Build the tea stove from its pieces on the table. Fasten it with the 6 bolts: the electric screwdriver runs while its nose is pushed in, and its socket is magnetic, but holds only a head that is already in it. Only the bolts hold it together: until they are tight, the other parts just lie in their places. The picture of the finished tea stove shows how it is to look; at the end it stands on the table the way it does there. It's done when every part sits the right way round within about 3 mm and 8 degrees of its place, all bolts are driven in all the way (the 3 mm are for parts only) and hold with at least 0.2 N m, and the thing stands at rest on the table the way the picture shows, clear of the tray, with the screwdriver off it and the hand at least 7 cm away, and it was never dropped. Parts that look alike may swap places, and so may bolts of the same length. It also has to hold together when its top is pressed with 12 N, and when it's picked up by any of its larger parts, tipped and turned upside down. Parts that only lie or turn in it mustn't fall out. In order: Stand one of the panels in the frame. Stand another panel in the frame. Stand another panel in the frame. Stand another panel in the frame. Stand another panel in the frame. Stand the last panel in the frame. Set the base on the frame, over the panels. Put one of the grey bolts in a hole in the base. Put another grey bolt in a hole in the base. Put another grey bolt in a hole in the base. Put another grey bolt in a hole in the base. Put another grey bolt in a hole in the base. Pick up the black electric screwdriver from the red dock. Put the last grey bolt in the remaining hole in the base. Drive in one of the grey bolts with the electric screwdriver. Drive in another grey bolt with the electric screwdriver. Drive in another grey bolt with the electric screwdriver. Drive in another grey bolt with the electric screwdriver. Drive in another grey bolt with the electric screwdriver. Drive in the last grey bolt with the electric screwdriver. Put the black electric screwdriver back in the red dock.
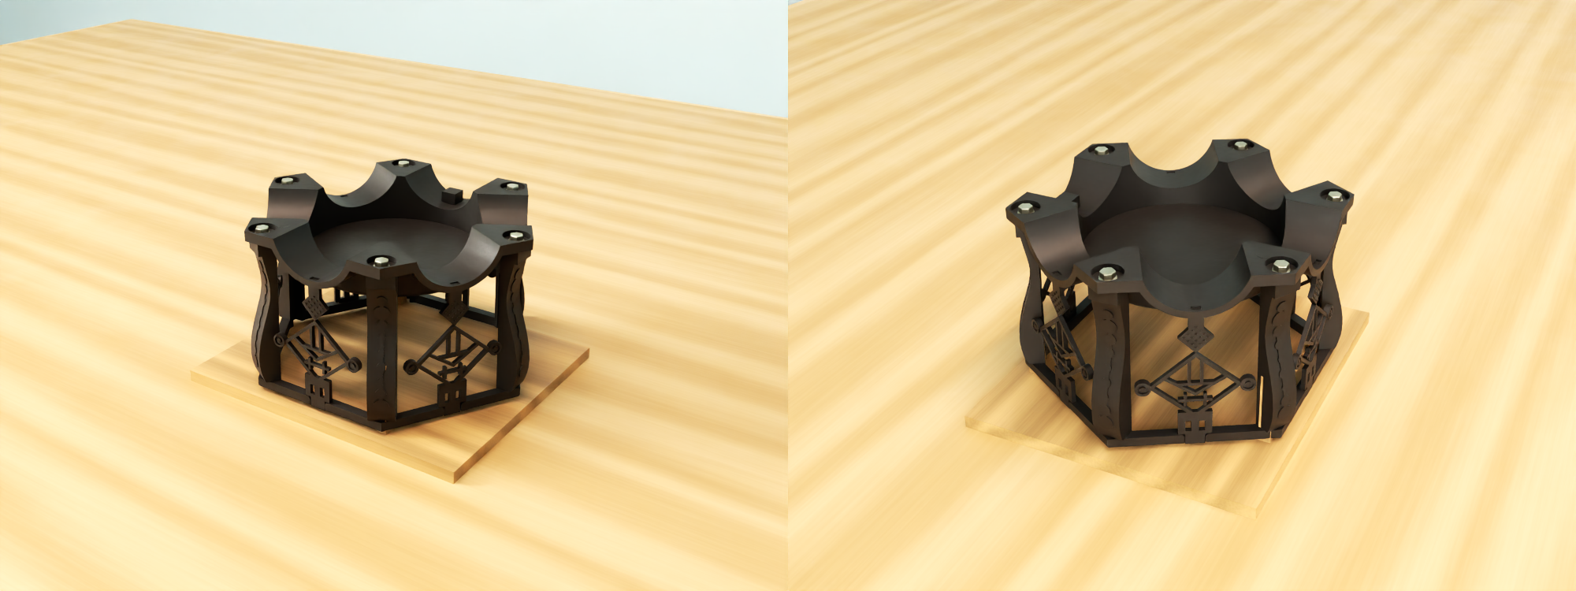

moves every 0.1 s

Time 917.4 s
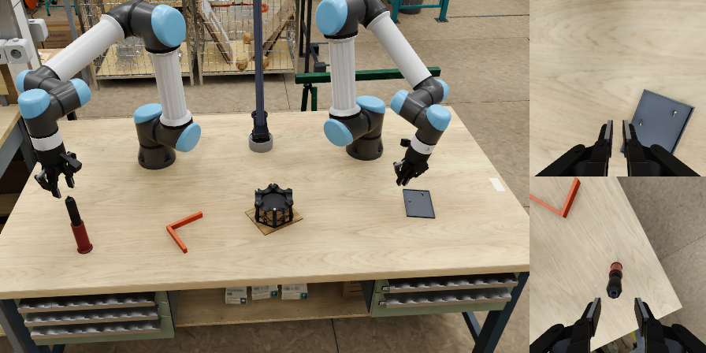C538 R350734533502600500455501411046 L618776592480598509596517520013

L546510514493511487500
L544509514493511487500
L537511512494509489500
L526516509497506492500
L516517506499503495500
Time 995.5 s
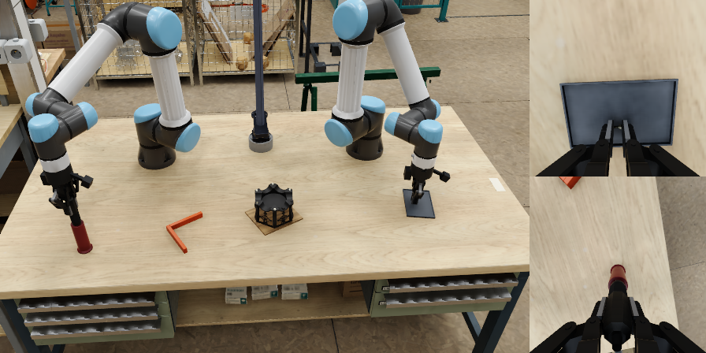C538 R350753535502600500481500402028 L629793588500600500484500401011

L500500500500500500506
hold
hold
hold
hold
L500498500
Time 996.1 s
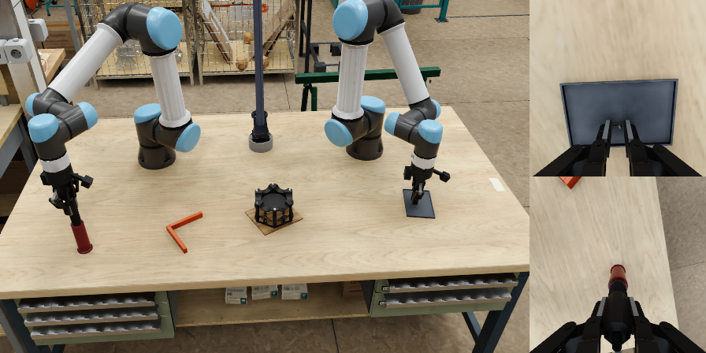C538 R350753535502600500481500402028 L629793588500600500484500401018

L500495500
L500491500
L500487500
L501487499
L500491499
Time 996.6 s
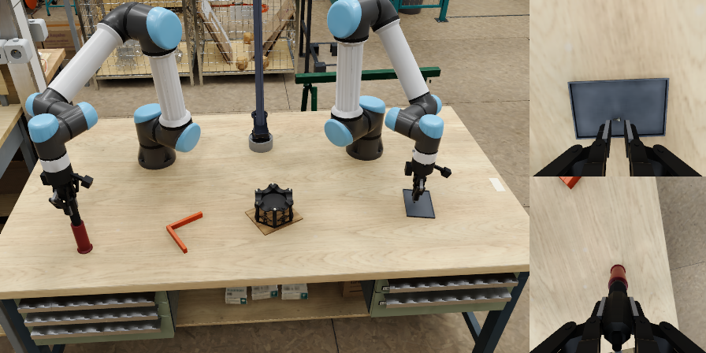C538 R350753535502600500481500402028 L629788588500600500484500401018

L500496500
L500498500
hold
hold
hold
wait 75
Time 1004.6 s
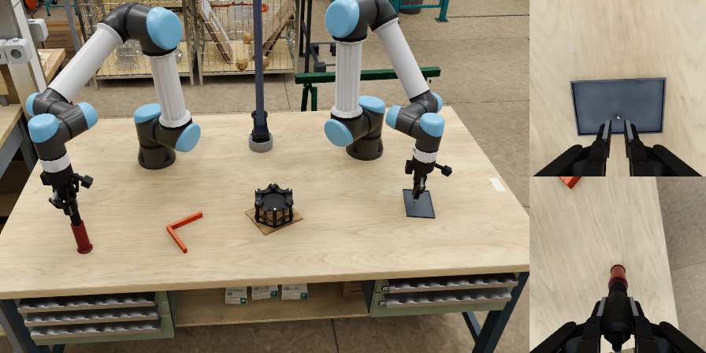C538 R350753535502600500481500402028 L629786587500600500484500401018

L500500500500497500500
L500500500500492500500
L500500500500485500500
L500499500500476500500
L500499500500469500500
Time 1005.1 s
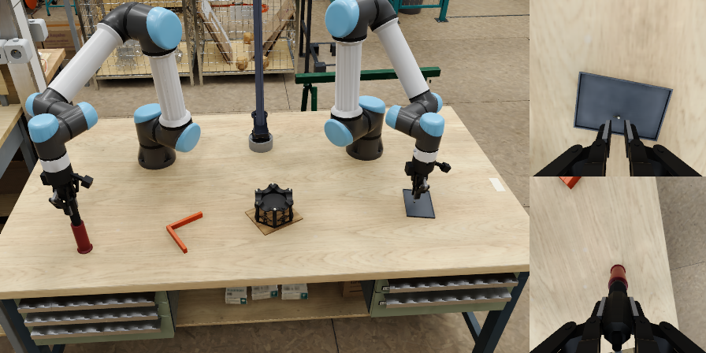C538 R350753535502600500481500402028 L629786587500600500507500400018

L500499500500467500500
L500500500500467500495
L500500500500466500500
L500500500500465500500
L500500499500466500500
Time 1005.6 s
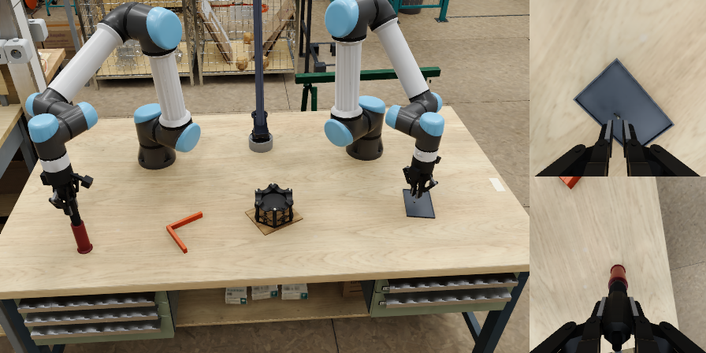C538 R350753535502600500481500402028 L629786587500600500570500429013

L500499499500466500500
L500499500500466500500
L500499500500466500500
L500499500500466500500
L500499499500466500500
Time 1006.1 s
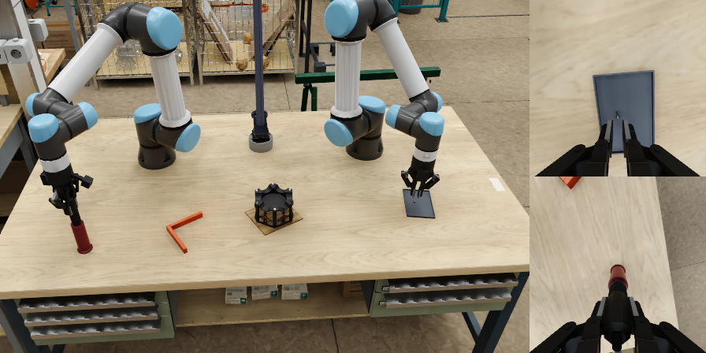C538 R350753535502600500481500402028 L629785587500600500599500486013

L500499499500466500500
L500499500500466500500
L500499500500467500500
L500499500500466501500
L500499500500466501500
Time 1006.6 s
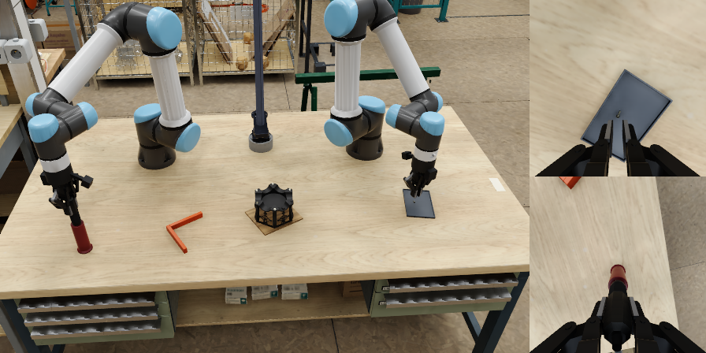C538 R350753535502600500481500402028 L629785587500600500587500549013

L501499499500466500500
L501499499500466500500
L500499500500466500500
L500499500500466500500
L500499499500467500500
